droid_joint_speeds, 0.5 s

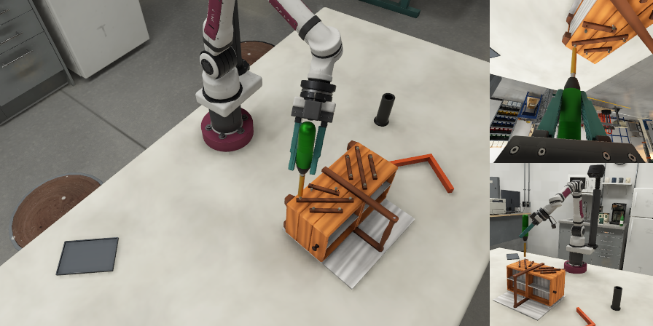R joints 4 8 110 -67 61 76, 397 -176 299, 26 -63 -73, 92 38 -1, 32. Camera 645 -603 921, -44 45 -78, 77 64 -6

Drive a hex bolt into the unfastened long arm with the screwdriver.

[0.01, 0.01, 0.02, 0.01, -0.03, 0.02, 0.98]
